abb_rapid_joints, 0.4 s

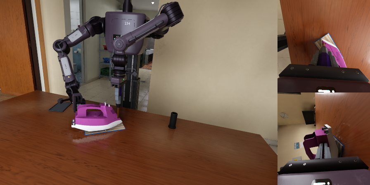R joints 45 42 -113 78 39 11 -26, 504 -82 75, 64 73 -26, -17 -20 -97, 4. L joints 104 24 -127 106 -56 3 79, 427 106 178, 0 0 -100, 100 -1 0, 29. Torso joints 825. Base. Camera 1190 405 493, -92 -22 -32, -26 96 8
T_ROB_R: MoveAbsJ [44.5,42.2,-112.7,78.1,39.3,10.5,-26.3], vmax, fine, tool0;
T_ROB_R: g_MoveTo 3.9;
T_ROB_L: MoveAbsJ [103.6,24.0,-127.4,106.3,-56.5,3.2,78.5], vmax, fine, tool0;
T_ROB_L: g_MoveTo 29.0;
Set_torso [825.2];
Set_base [0.0,0.0,0.0];

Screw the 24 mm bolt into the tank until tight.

T_ROB_R: MoveAbsJ [44.6,42.1,-112.7,78.1,39.3,10.5,-26.2], vmax, fine, tool0;
T_ROB_R: g_MoveTo 7.0;
T_ROB_L: MoveAbsJ [103.2,24.0,-127.7,106.2,-56.1,2.7,78.4], vmax, fine, tool0;
T_ROB_L: g_MoveTo 0.2;
Set_base [0.0,-0.1,0.0];
